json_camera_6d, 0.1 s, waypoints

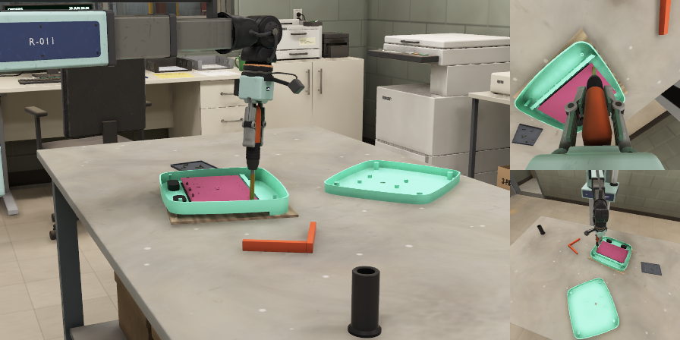R -4 -66 1593, -7 99 13, -41 9 -91, 30. Base. Camera 473, -1 -97 -23
{"arm": {"position": [-0.004, -0.066, 1.593], "rotation": [0.910, 0.112, -0.399, -0.409, 0.088, -0.908], "gripper": 0.030}, "base": [0.000, 0.000, 0.000]}

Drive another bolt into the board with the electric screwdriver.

{"arm": {"position": [-0.002, -0.062, 1.595], "rotation": [0.930, 0.102, -0.353, -0.361, 0.075, -0.930], "gripper": 0.020}, "base": [0.000, 0.001, 0.000]}
